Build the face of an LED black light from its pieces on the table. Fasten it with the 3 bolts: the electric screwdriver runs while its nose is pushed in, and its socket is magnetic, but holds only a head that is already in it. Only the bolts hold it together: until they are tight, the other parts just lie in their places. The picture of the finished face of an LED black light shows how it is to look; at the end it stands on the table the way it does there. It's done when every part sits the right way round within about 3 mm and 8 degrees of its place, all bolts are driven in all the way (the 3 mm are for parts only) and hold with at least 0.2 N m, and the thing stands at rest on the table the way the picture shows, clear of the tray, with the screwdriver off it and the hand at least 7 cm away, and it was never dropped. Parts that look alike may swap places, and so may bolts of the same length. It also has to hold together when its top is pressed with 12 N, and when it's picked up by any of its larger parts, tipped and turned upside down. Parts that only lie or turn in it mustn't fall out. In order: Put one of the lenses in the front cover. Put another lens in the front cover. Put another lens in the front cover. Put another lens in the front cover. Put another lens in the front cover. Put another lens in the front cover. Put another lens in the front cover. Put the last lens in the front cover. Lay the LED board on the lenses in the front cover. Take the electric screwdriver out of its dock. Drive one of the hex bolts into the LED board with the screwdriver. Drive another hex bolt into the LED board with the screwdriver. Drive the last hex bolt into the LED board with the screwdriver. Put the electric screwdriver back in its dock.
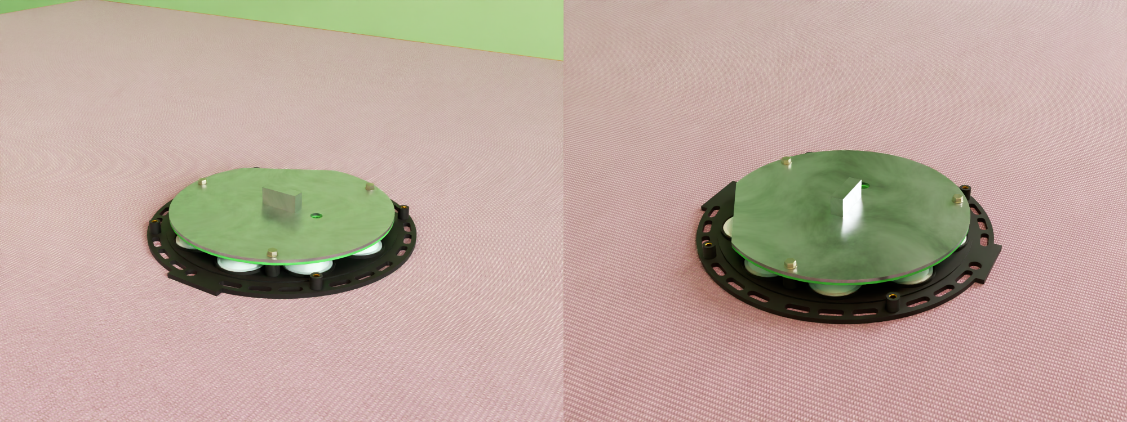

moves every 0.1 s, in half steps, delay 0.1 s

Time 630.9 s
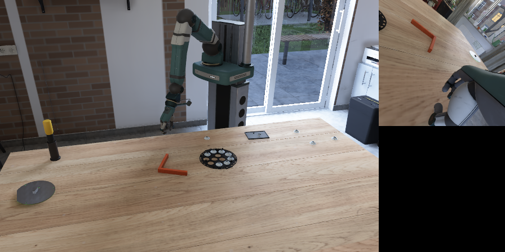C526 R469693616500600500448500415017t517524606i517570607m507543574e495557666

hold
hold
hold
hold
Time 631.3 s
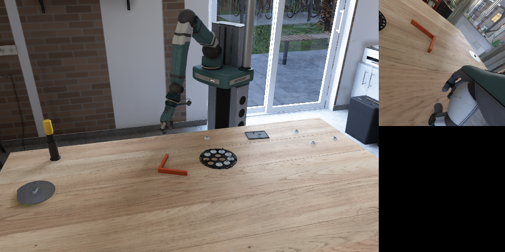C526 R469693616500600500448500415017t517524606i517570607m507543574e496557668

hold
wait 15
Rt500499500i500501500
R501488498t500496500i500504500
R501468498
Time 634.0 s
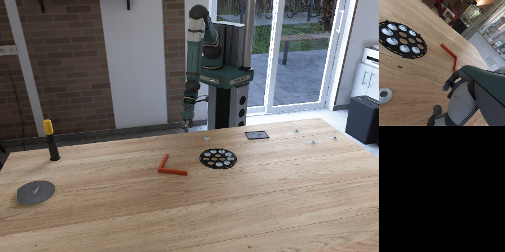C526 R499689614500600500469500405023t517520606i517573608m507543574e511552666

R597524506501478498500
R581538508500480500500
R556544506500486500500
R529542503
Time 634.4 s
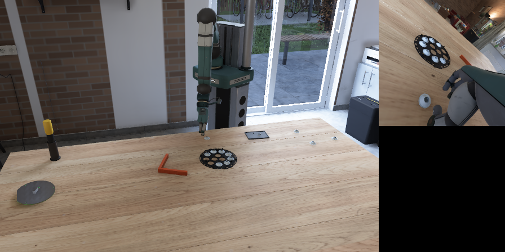C526 R518697615499600501486501401023t517520606i517573608m507543574e521557658

R513530501
hold
hold
hold
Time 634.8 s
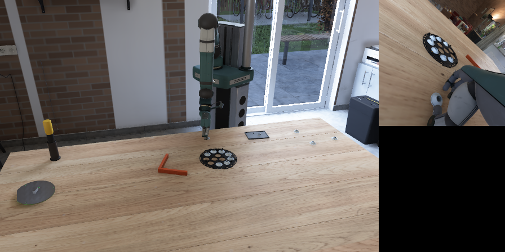C526 R520700615500600501486501401023t517520606i517573608m507543574e522560656

R500500500
R500500500500500500500
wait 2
R500502500
R499508502
R499514502
R499516502
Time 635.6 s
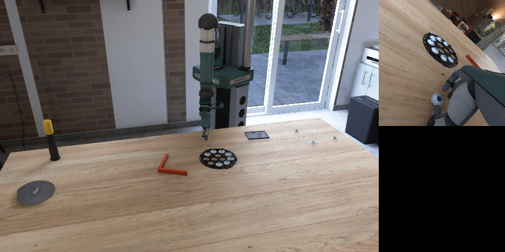C526 R520702615500600501486501401023t517520606i517573608m507543574e522562655

R499514502
hold
Ri499500501
hold
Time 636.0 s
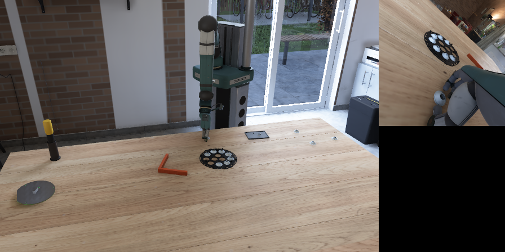C526 R520703616500600500486500401023t517521606i517573607m507543574e521563654

Rt500503500i500498501
Rt500505499i500496500m500500497
Rt501506499i501495499
Rt501505499i501495499m500500497
Rt500504500m500500497
Ri500498500m500500497
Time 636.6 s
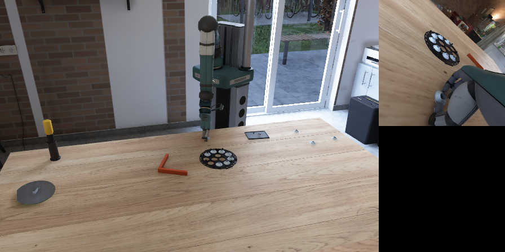C526 R520704616500600501486501401014t517526605i518568606m507543571e521563654

R499498497t500503500i500498500m500500497
R499496497t500504499i500497500m500500497
R500490500t501504499i501496500m500500497
R500486500t501504499i501495499m500500497
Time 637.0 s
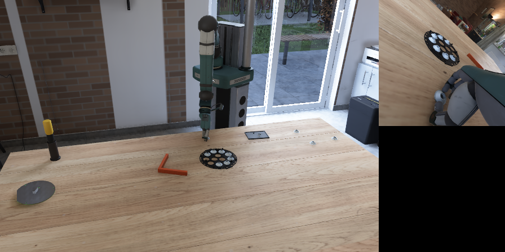C526 R520703615500600501486501401013t517528606i517568607m507543567e522562654

R500482500t501505499
R501482503i500494498m500501498
R501480503
R500482500i501494498m500501499
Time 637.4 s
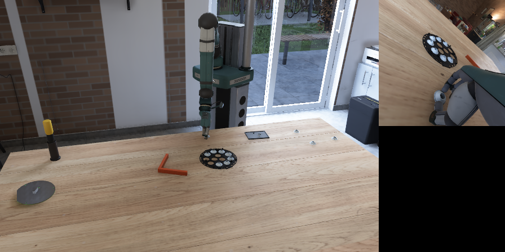C526 R520699616500600501486501401013t517528607i517567607m507544564e522559657

Rm500501499
R500496500
hold
hold
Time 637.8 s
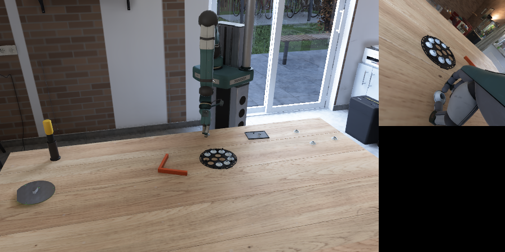C526 R520697616500600501486501401014t518527607i517567607m507545563e522557658

hold
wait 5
Rt500506498
hold
hold
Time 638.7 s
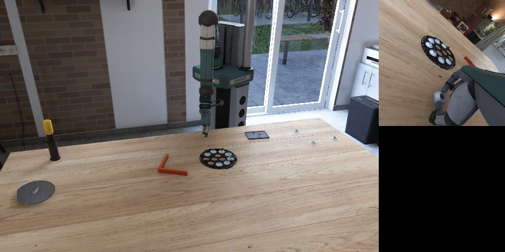C526 R520697616500600501486501401014t517528607i517567607m507545563e522557658

hold
R500484496
R500466489499502497500
R507464464498506495500
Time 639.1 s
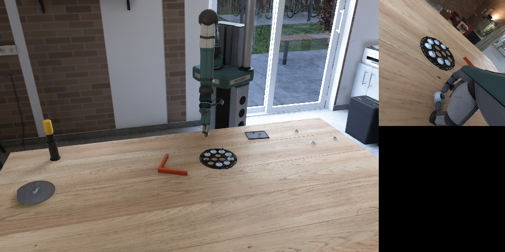C526 R520694614501600500485500401014t517528607i517567607m507545563e522554660

R514472436498508490500
R519484413497510488500
R524494402495510487500
R527500399495510487500
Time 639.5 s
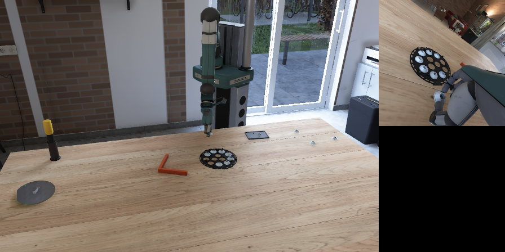C526 R524690597509600498479500402014t517528607i517567607m507545563e525556659

R529502399495512485500
R530502402495512485500
R534502404495510487500
R533508412495510487500
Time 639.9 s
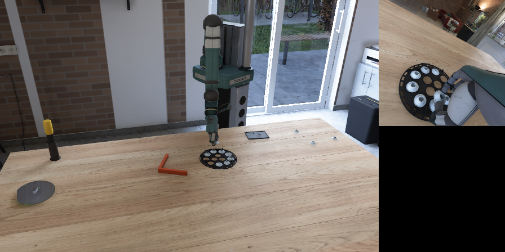C526 R531690575519598494470500404014t517528607i517567607m507545563e528564653

R529518421496508490500
R520530448497506492500
R510538476
R502534494
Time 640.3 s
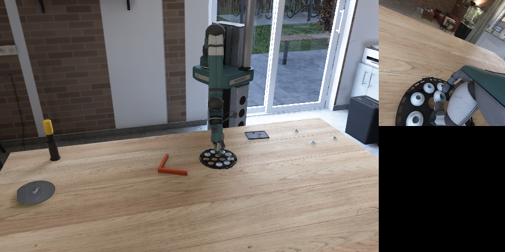C526 R536695564524597492466501406014t517528607i517567607m507545563e530572648

R500526500498500499500
R500516500
hold
R499500502
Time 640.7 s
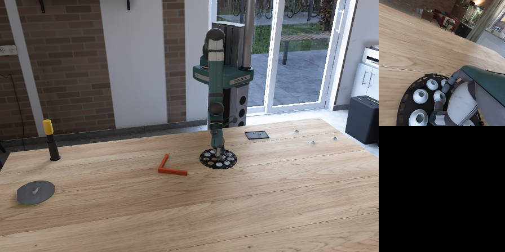C526 R536700563525597491466500406014t517528607i517567607m507545563e530577646

hold
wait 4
Rt500506497
hold
hold
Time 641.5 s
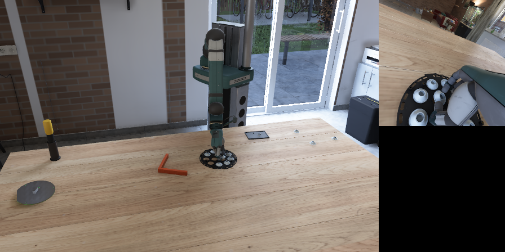C526 R536700563524597491466500406014t517528607i517567607m507545563e530577646

hold
hold
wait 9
R500502500
R502504501
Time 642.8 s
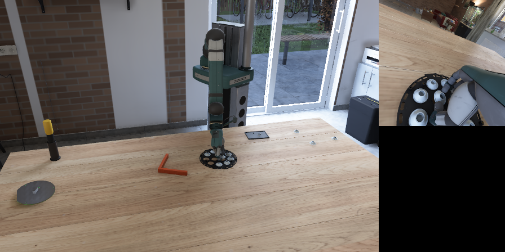C526 R536700563524597491466500406014t517528606i517567607m507545563e530577646

R502506501
R500504500
R497502501
R497502503
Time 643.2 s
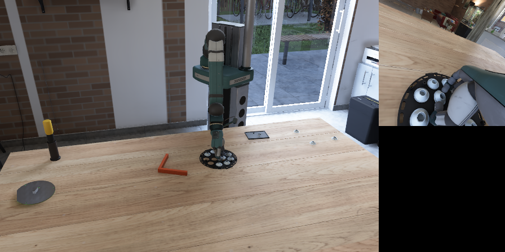C526 R536701563524597491466500406014t517528606i517567607m507545563e530578645

R497504501
hold
hold
hold
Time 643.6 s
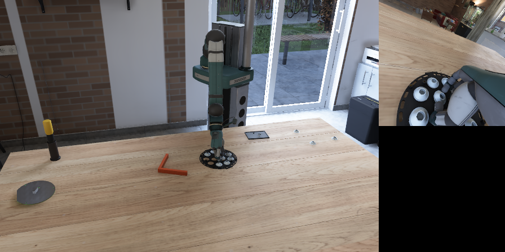C526 R536701563524597491466500406014t517528606i517567607m507545563e530578645

hold
hold
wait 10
Rt501505498
hold
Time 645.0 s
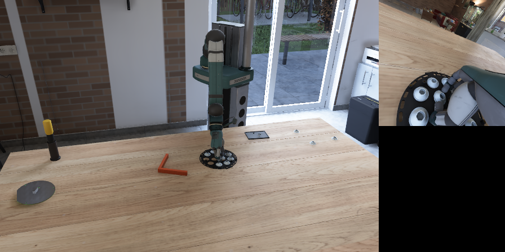C526 R536701563524597491466500406014t517528606i517567607m507545563e530578645

hold
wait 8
Rt500505498
hold
hold
